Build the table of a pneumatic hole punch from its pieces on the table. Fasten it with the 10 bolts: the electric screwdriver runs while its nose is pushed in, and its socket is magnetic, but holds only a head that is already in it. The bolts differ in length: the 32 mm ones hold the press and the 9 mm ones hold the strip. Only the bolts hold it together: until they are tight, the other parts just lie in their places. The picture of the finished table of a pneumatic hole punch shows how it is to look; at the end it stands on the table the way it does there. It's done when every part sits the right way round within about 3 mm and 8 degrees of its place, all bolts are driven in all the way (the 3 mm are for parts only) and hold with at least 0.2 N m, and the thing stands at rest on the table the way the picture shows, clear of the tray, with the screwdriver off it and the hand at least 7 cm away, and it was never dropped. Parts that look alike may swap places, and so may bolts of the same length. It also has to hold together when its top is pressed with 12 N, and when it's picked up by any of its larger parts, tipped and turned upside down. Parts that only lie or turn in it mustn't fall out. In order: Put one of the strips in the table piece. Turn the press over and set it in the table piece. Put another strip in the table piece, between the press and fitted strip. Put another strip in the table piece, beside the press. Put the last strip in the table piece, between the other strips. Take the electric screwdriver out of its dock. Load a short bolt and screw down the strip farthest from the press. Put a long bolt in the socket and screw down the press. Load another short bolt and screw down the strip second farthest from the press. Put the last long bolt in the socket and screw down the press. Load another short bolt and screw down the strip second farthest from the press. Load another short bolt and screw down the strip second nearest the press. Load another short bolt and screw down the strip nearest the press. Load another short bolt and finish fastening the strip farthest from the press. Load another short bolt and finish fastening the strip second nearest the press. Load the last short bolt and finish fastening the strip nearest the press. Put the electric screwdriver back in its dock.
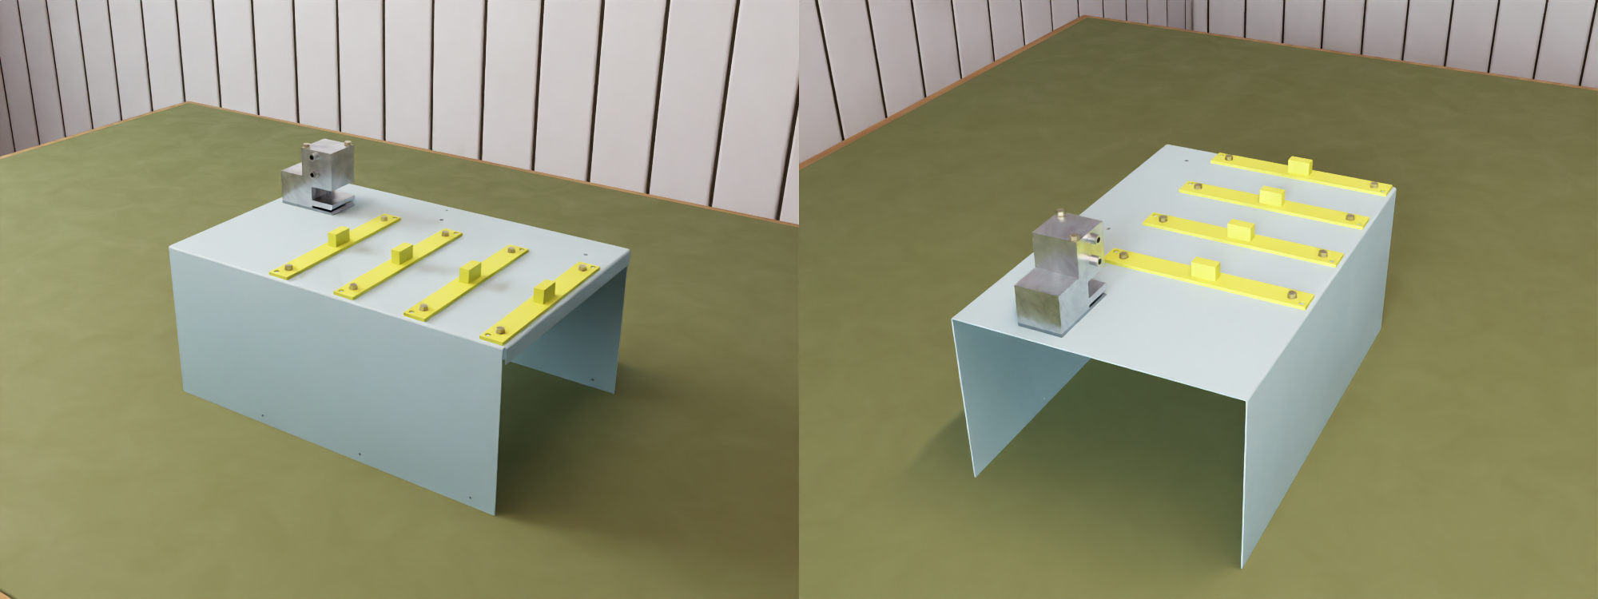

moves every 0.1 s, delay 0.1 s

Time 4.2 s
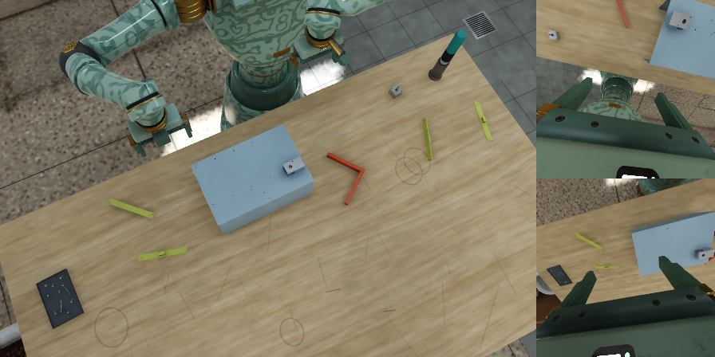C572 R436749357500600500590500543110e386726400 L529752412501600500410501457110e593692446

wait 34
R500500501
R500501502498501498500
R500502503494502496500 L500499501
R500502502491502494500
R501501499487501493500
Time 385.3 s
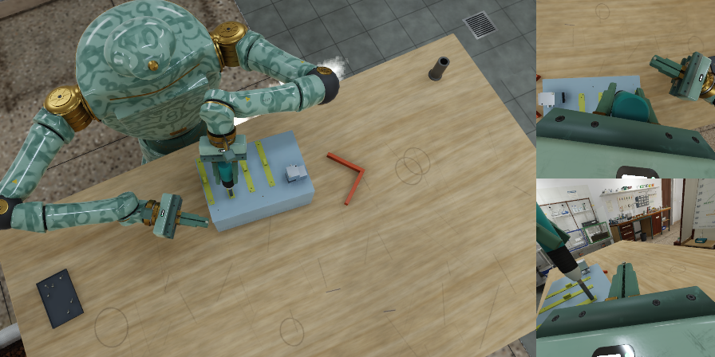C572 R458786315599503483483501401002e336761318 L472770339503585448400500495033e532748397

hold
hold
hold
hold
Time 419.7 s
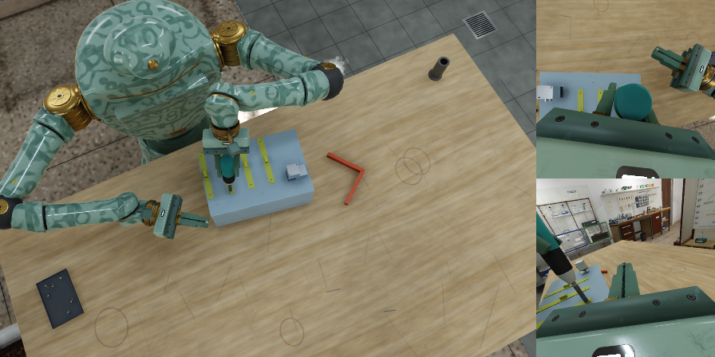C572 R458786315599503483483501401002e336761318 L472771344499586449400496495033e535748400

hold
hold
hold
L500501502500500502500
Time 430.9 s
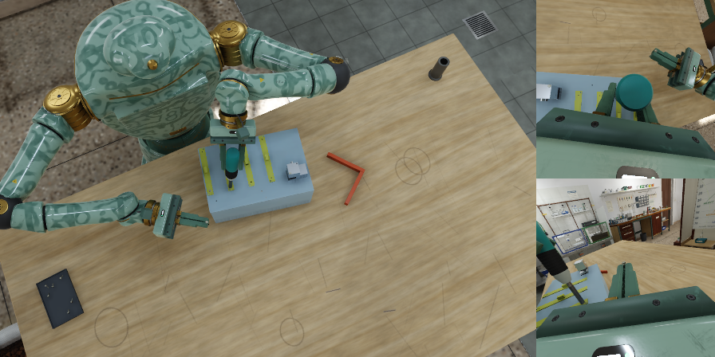C572 R458786315599503483483501401002e336761318 L475770349493578438401488496033e541754408

L498500500501500500500
L496499500501500499500
L495499500501500498500e495497491
L494499500501499498500
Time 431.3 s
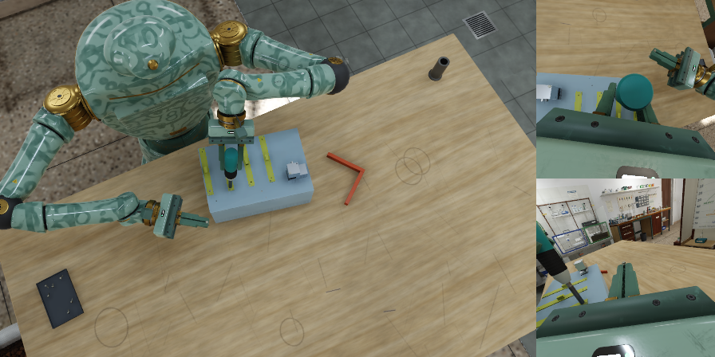C572 R459786315599503483483501401002e336761318 L474770349495578438401491496033e540753407

L494499499501499498500
L494498500501500498500
L495499501
L497500500
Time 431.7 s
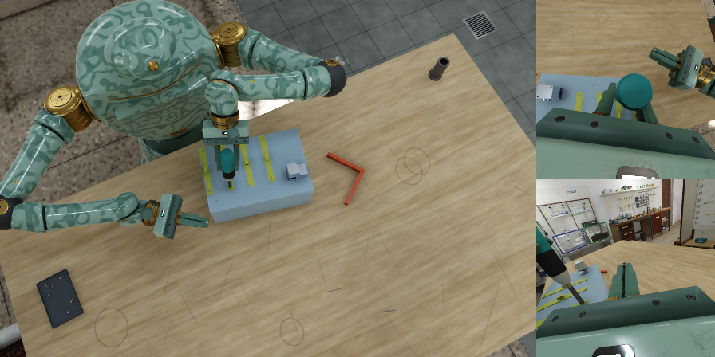C572 R458786315599503483483501401002e336761318 L472770348500579439400496495033e538750403

L498499500
L498499501
hold
hold
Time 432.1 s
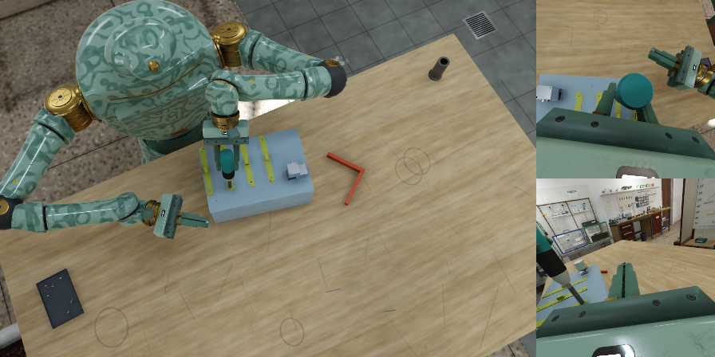C572 R459786315599503483483501401002e336761318 L472770348499579438400495496033e538750403

hold
hold
hold
hold
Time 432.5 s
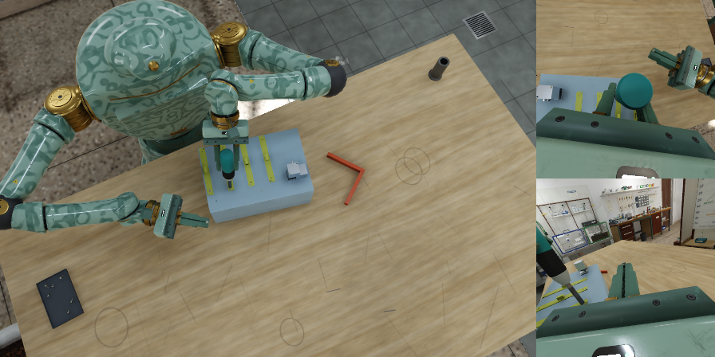C572 R459786315599503483483501401002e336761318 L472770348499579438400495495033e538749403

hold
hold
hold
hold
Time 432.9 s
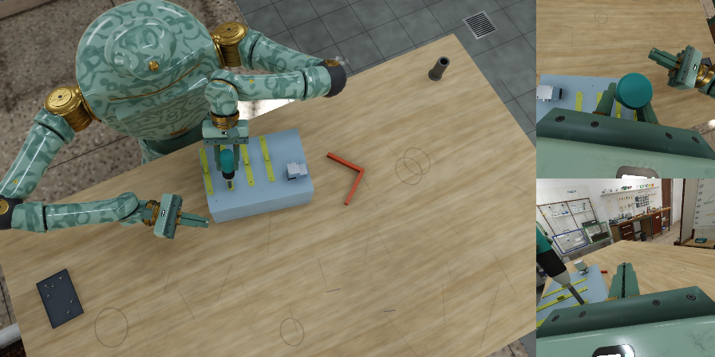C572 R459786315599503483483501401002e336761318 L472770348499579438400495495033e538749403

hold
L498501500
L498500501
hold
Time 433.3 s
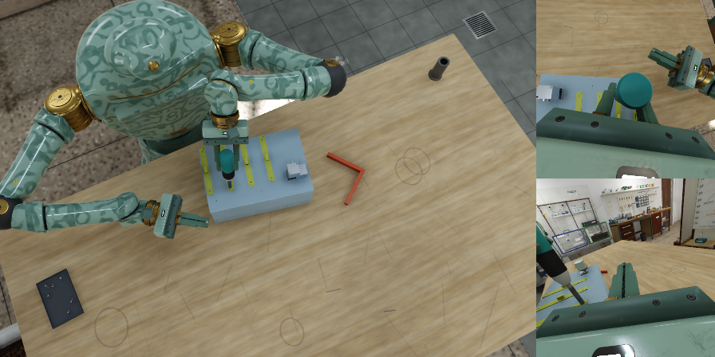C572 R459786315599503483483501401002e336761318 L472770348499579438400496495032e538750403

hold
L498502500
L498502501
L499502501
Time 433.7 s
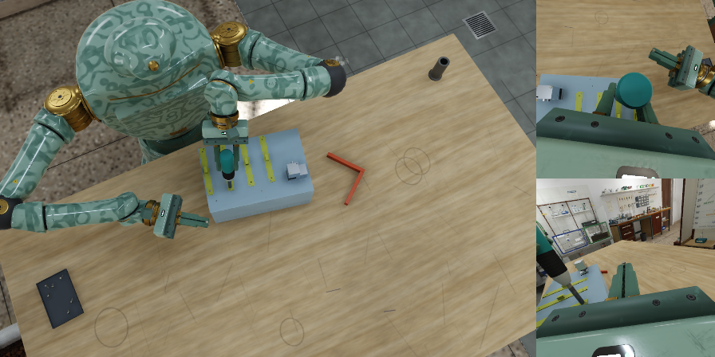C572 R459786315599503483483501401002e336761318 L472770348499579438400495495032e538750403

L498503501
L498504501
L497504501
hold
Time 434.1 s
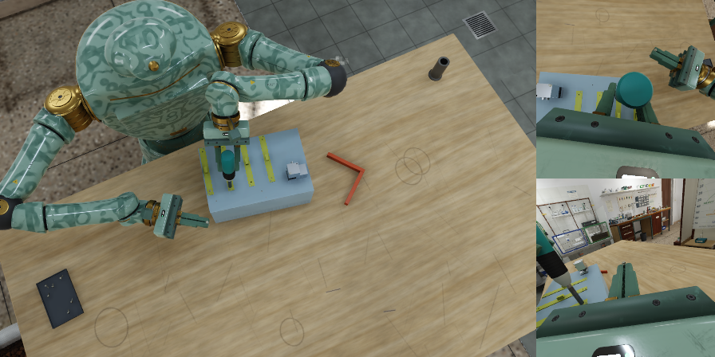C572 R459786315599503483483501401002e336761318 L473771348499579439400494494033e538750404

hold
L496503501
L497502502
hold
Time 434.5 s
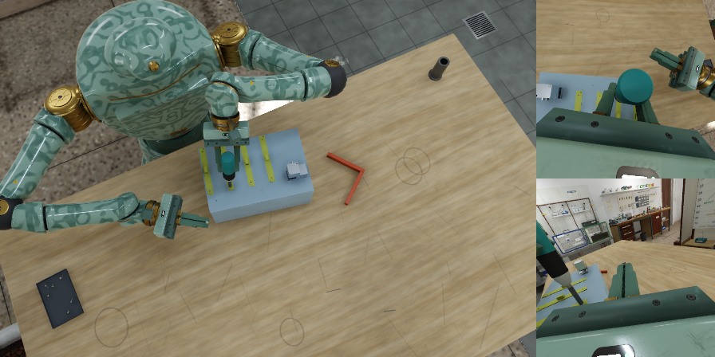C572 R459786315599503483483501401002e336761318 L472771348500579439400495493034e538750403

L497503502
hold
L496501503
L497499503
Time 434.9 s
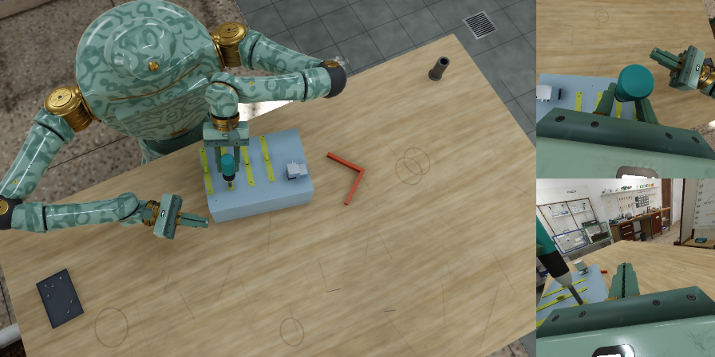C572 R459786315599503483483501401002e336761318 L472771347500579439400495495033e538750403

L497497503
L497496502
L498497502
hold
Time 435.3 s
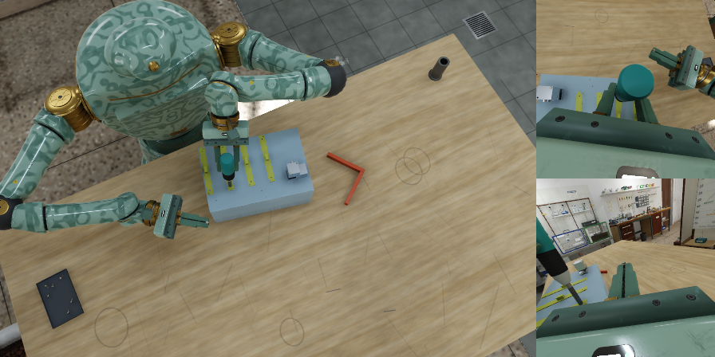C572 R459786315599503483483501401002e336761318 L472770348499580440400495495033e537749403

L498498502
hold
hold
hold
